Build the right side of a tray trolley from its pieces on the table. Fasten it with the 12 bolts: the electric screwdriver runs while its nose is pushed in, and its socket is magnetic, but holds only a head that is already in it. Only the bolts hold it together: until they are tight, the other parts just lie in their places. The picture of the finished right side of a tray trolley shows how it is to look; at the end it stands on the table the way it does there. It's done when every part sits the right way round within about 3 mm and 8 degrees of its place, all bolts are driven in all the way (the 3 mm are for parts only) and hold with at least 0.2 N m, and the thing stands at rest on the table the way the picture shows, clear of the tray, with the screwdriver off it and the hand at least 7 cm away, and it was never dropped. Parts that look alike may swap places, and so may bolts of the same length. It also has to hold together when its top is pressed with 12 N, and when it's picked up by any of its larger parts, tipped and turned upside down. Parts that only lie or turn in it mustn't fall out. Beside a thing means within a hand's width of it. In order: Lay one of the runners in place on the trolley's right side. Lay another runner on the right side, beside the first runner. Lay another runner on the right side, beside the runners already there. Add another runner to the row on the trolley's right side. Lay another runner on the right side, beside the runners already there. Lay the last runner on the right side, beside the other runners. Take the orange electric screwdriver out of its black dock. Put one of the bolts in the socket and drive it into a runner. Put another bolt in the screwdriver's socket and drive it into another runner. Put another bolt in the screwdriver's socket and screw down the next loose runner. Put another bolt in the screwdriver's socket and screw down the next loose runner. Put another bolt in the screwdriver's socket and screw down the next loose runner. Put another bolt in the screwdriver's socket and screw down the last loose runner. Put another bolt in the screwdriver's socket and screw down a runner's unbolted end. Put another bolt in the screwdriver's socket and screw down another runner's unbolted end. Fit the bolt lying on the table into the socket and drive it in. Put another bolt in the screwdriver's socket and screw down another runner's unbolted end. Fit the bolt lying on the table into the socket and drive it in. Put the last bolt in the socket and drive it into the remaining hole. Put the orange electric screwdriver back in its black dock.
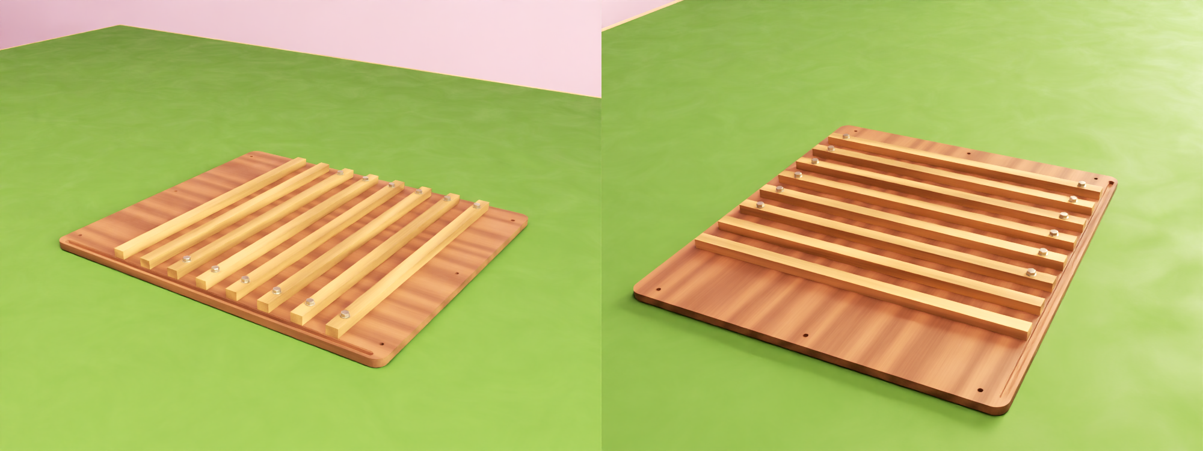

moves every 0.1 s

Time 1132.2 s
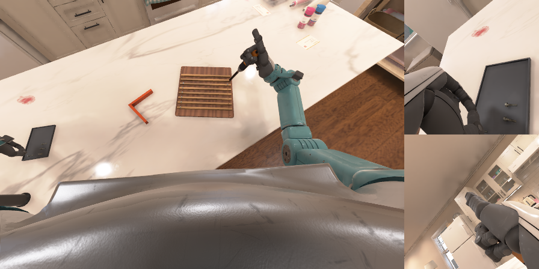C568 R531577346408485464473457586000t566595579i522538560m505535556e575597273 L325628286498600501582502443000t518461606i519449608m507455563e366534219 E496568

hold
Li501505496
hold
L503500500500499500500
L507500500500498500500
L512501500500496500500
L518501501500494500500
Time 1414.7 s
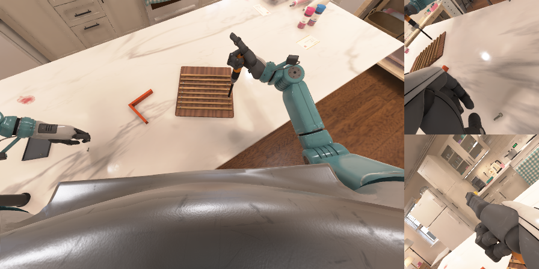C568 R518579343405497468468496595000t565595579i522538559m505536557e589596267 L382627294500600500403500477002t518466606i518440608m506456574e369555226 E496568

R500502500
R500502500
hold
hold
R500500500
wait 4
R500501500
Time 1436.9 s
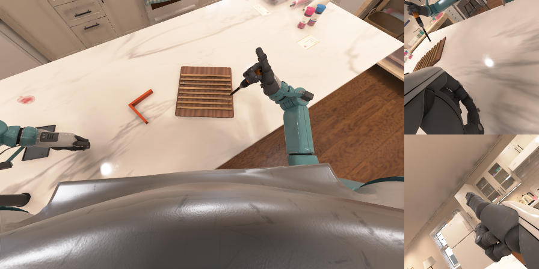C568 R530576326407487466473459587000t565595579i522538560m505535557e578604251 L382631289507600501403507478000t518461606i519448608m506456566e370558224 E496568

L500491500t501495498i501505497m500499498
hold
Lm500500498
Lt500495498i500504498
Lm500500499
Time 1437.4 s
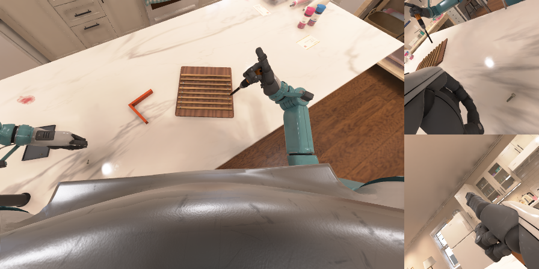C568 R530576326407487466473459587000t565595579i522538560m505535557e578604251 L382629289507600501403507478000t518460606i519450607m507455563e369556223 E496568

Li501504498
L500500501
L500498505500500502500t500498498i500501499m500500502
L500496508499499504500t500500499i499497500m500500506e497493506
L500495510499499505500t500506501i499491501m500503509
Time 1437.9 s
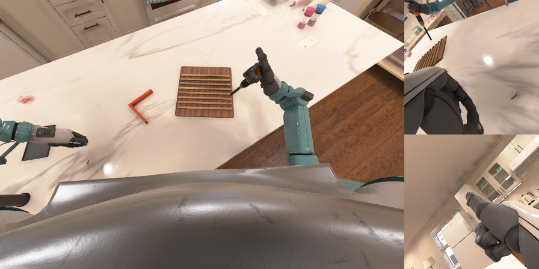C568 R530576326407487466473459587000t565595579i522538560m505535557e578604251 L382628291503600501403503477000t518460605i519448607m507456567e369555225 E496568

L501496509499499504500t500506501i499491501m500503507
L501498505m500500505
L500500501500500501500m500499503
L500500500
hold
hold
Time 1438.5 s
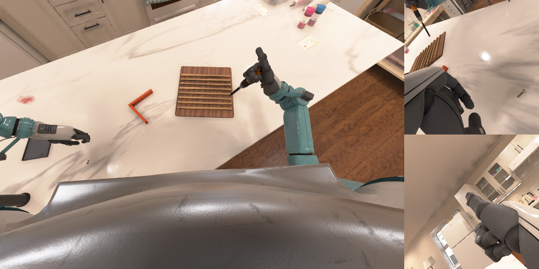C568 R530576326407487466473459587000t565595579i522538560m505535557e579604251 L382627293500600500403500477002t518465607i518440608m507457574e368554226 E496568

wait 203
L500500499
L501500496
L501500491
L501500483
L502500478
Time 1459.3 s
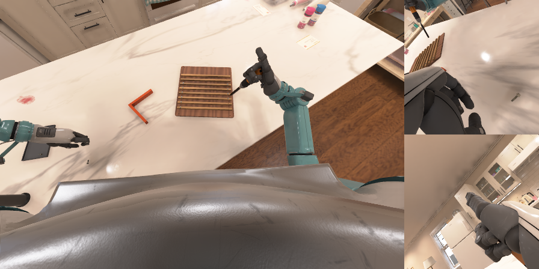C568 R530576326407487466473459587000t565595579i522538560m505535557e579604251 L382627289500600500403500477002t518465607i518440608m507457574e368552223 E496568

L502500475e503497478
L501500476
L501501482
L501501489
L500500495
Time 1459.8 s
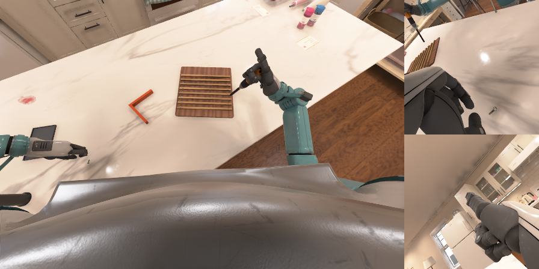C568 R528578326407487465473459587000t565595579i522538560m505535557e577606252 L382629278500600500403500476002t518465607i518440608m507457574e369554212 E496568

hold
hold
hold
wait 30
Li500501500
L502504498500501499500
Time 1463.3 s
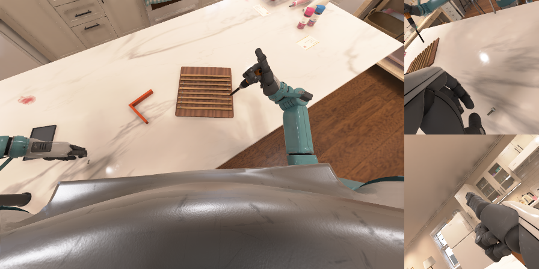C568 R528578326407487465473459587000t565595579i522538560m505535557e577605252 L382629277500600500403500476002t518466607i518440608m507457574e369554211 E496568

L503509497501501497500t500499500
L505514495501502496500t500496499i500502499m500500499
L506517494501503495500t500494498i500504498m500500497
L504516496t501494497i501505497e500506504
L502513499m500500497
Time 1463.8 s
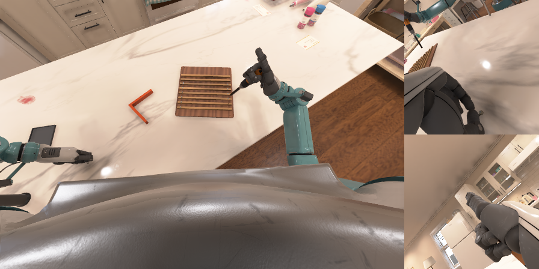C568 R528578326407487465472459587000t565595579i522538560m505535557e577605252 L384636275506600501402506480000t518460604i519445606m507457571e370557212 E496568

L500510500t500504502i500498502m500500502
L500507500t499505502
L500505499500500499500i499497502
L500504500m499499502
hold
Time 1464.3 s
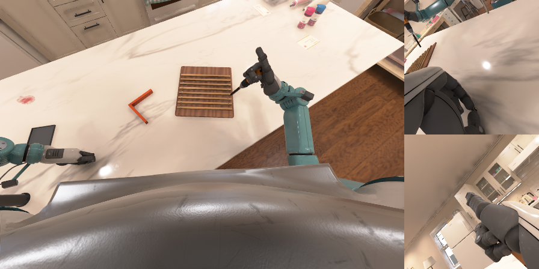C568 R530576326407487466473459587000t565595579i522538560m505535557e578604251 L386638276507600501402507481000t518464605i518442607m506457574e371558215 E496568

Lt500501501
Li500499501
Lt500501502
hold
Lt499502502
Lt499502502i499499501
hold
Lt499502503
hold
Lt499503503
hold
Lt498503502
hold
hold
Lt498503502
hold
Lt498504502
hold
hold
hold
Li500499500
hold
hold
Li500500499
Lt498504503i500501500
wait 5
Lt499499501i500504500
Lt500497501i501505500
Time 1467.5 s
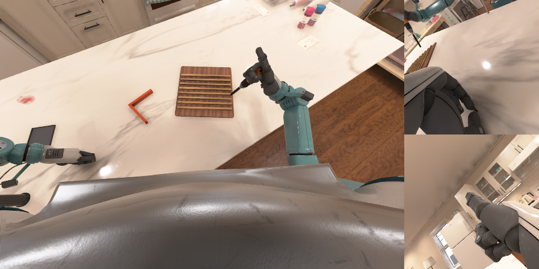C568 R528577325407487465473459587000t565595579i522538560m505535557e577605252 L384638275507600501402507480000t517464606i518442608m506456574e370559213 E496568

Lt500497500i501505500
Lt500497500i501505500
hold
Lt500502500i499500500
Lt501500499i500501499m500500499
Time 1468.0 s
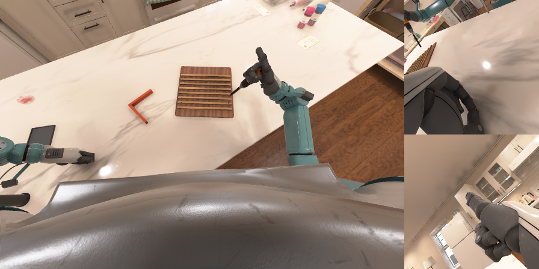C568 R530576326407487466473459587000t565595579i522538560m505535557e578604251 L386637277507600501402507480000t518461606i520448608m506456574e371558215 E496568

Lt500498498i500502498m501500497
hold
Lm500500497
Lt501498500i501503499m500500497
L500500499t501499500m500500497
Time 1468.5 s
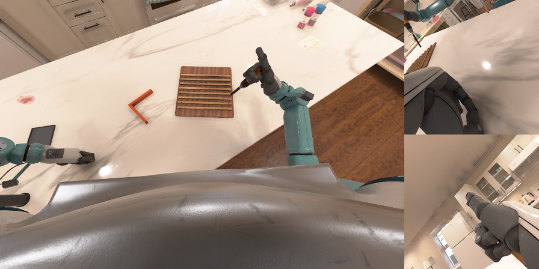C568 R530576326407487466473459587000t565595579i522538560m505535557e578604251 L386638276507600501402507480000t517461605i519448607m506456571e371558215 E496568

L500497499m500500497
L500493499t500498500
L500489500i500502499
L500485500t500497499i500503499m500500499
L500483500t500496498i500504498m500500498e498490496
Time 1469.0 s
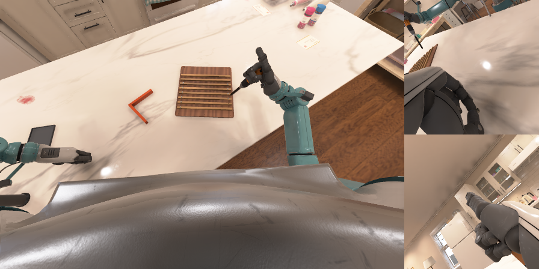C568 R530576326407487466473459587000t565595579i522538560m505535557e579604251 L386633276507600501402507480000t518461606i520448607m506456568e371556213 E496568

L500485500m500500497
L500490500t501495498i501505497
L500496500m500499498
Lm500499498
hold
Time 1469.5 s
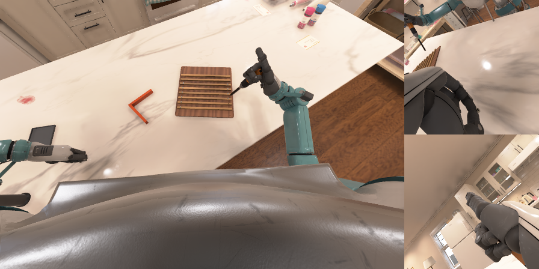C568 R530577326407487466473459587000t565595579i522538560m505535557e578604251 L386629276507600501402507480000t518461606i520448608m506455564e370554212 E496568

hold
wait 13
R498500500 L501499500
R494499498502499498500 L502499502
R487499496503498496500 L505500506499500500500
R477499493504497494500 L510500511498500500500
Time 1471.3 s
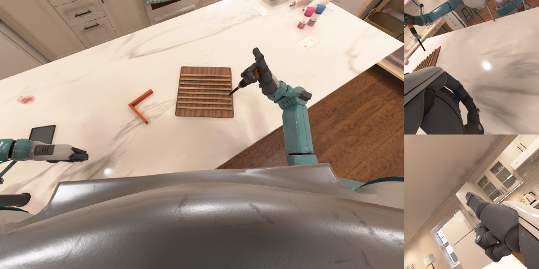C568 R525578325408490463470458586000t565595579i522538560m505535557e577605252 L386630276507600501402507480000t518461606i520448608m506455563e369554212 E496568

R468499490506496492500 L514499515498499500500
R461499486509495490500 L518499518497499500500
R456500482511494489500 L520498521497499500500
R455502479512493488500 L520497522497499500500
R457504476513492489500e502498508 L520497522497499499500
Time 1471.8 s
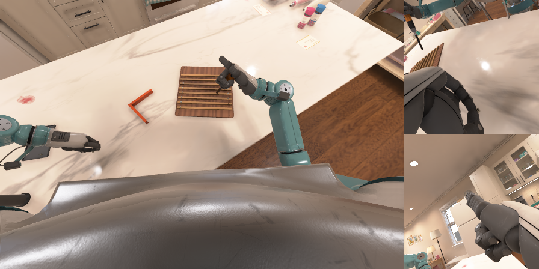C568 R509577318411510456457452577000t565595579i522538560m505535557e574605254 L395628286507600496402506479000t518461606i520448608m506455563e368551224 E496568

R459507474514492490500e505497509 L520498522496499499500
R461510473514492490500 L521498522497499500500
R463513471515491491500 L521498522497499500500
R465516470516491492500e493500505 L521498521497499500500
R467520469517491492500e500498507 L521498522497499499500
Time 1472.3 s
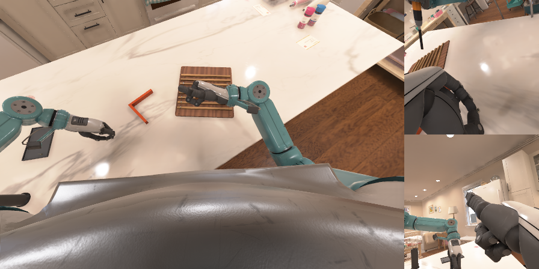C568 R486585301424540449435444552000t565595579i522538560m505535557e573604258 L408627299507599488403504477000t518461606i520448608m506455563e372563234 E496568

R469524469517490493500 L521498522497499499500
R471527468518489494500 L521498522497499500500
R472529467518489495500e496499505 L520498521497499500500
R474532466518489495500e499498506 L520497521497498500500
R477535466519489496500e500498508 L521497521497498500500
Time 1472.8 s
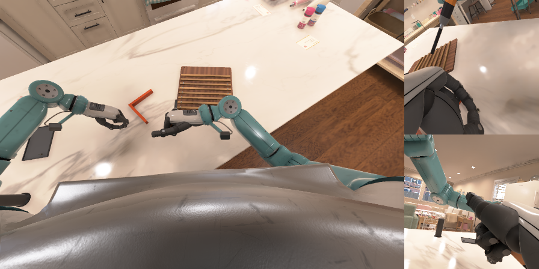C568 R470601284440563452422440519000t565595579i522538559m505535557e571603260 L419626310508598482403503474000t518461606i520448608m506455563e379572247 E496568

R479536466519489497500e497499506 L521498521496499500500
R483536468519489498500 L521499521496499499500
R486531471517490499500 L521498522497499499500
R489525476513491499500 L520498522497499500500
R493517484509494500500 L521498522497499500500
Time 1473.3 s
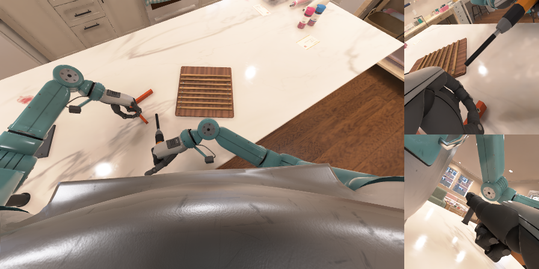C568 R462618269450578462420442488000t565595579i522538559m505535557e567604260 L430625320509597476404502473000t518461606i520448608m506455563e388577261 E496568

R496511491506496500500 L521498521497499500500
R499505496 L521498521497499500500
R500500499 L520498520497499499500
R500499500501500500500 L518498518497499499500
L514499515498499500500
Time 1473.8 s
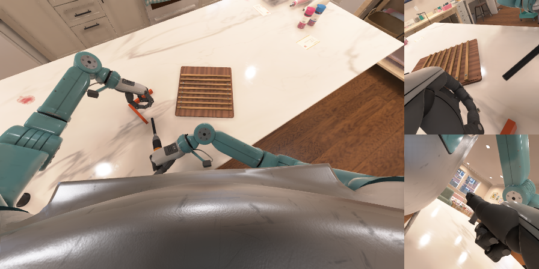C568 R460622265452580465420443480000t565595579i522538559m505535557e566604260 L442624332511595469404501471000t518461606i520448608m506455563e399577274 E496568

L509499510
L506499505
L503500502500500500500
hold
hold
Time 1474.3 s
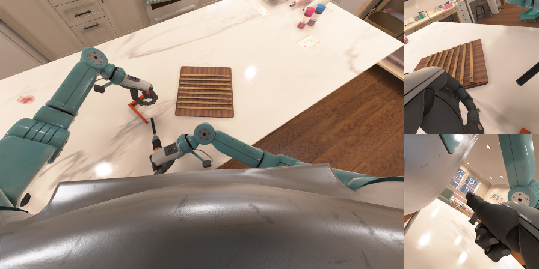C568 R460622265451580465420443480000t565595579i522538559m505535557e566604260 L445623335510594468404501470000t518461606i520448608m506455563e402577277 E496568

hold
hold
hold
L500500500499500500500
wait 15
R500500501502500498500
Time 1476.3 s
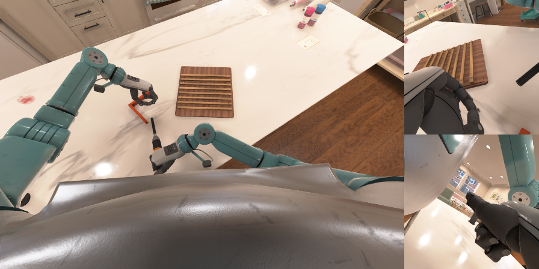C568 R460622265451580465420443480000t565595579i522538559m505535557e566604260 L445623335510594468405500470000t518461606i520448608m506455563e402577277 E496568

R501501504503500495500
R501502508505499490500
R501503513508498483500
R501504516510498478500
R501506517511498475500
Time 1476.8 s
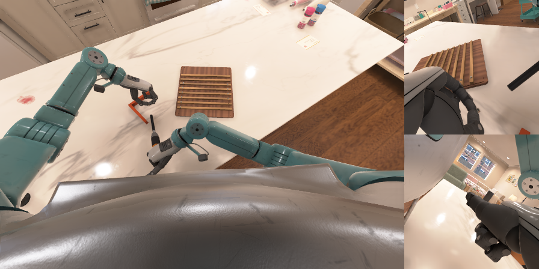C568 R462625271473592473410466473000t565595579i522538559m505535557e561601269 L444623335510594468404500470000t518461606i520448608m506455563e402577277 E496568

R501506518511498475500
R501505518510498477500
R500505517508499481500
R498504516506499488500e484482521
R498502513504499494500e493484519
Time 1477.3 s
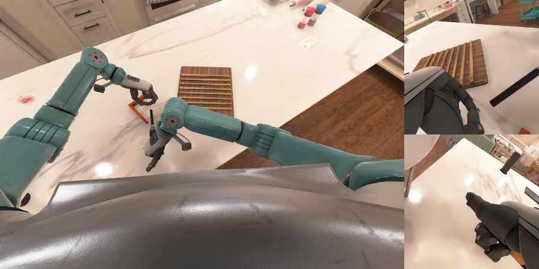C568 R463628280510599487405506468000t565595579i522538559m505536558e549591283 L445623335510594468404500470000t518461606i520448608m506455563e402577277 E496568

R499501509e498489513
R499500505
hold
hold
hold
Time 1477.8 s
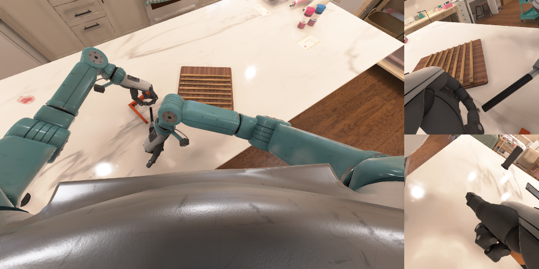C568 R463629283512599489406508468000t565595579i522538559m505536558e548588286 L445623335510594468405500470000t518461606i520448608m506455563e402577277 E496568

hold
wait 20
L500501500500499500500
L501503499
L501504499500499500500
L501504499500499499500
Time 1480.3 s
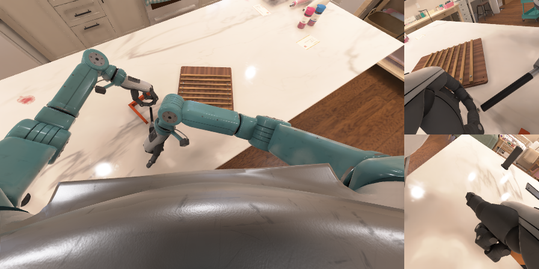C568 R463629283512599489406508468000t565595579i522538559m505536558e548588286 L445625335511594468405501469000t518461606i520448608m506455563e402577277 E496568

L501503499500499499500
L501503498499499500500
L501501499
L501500499
L501499499
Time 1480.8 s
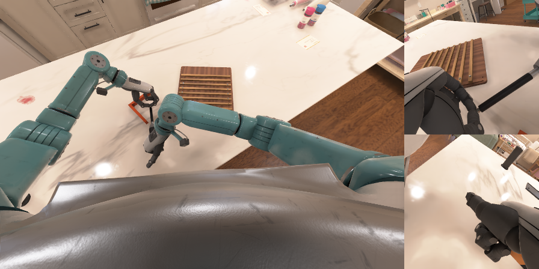C568 R463629283512599489406508468000t565595579i522538559m505536558e548588286 L445625334512594467405501468000t518461606i520448608m506455563e402578276 E496568

L500499498
hold
L499499499
L499499499501499499500
L499499500501499498500
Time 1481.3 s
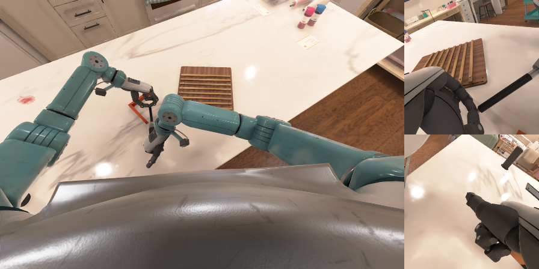C568 R463629283512599489406508468000t565595579i522538559m505536558e548588286 L445625334512594468405501467000t518461606i520448608m506455563e401578275 E496568

L500500500501500498500
L502501500500500498500
L502502499500500500500
L502502499499501503500
L502502500499501505500
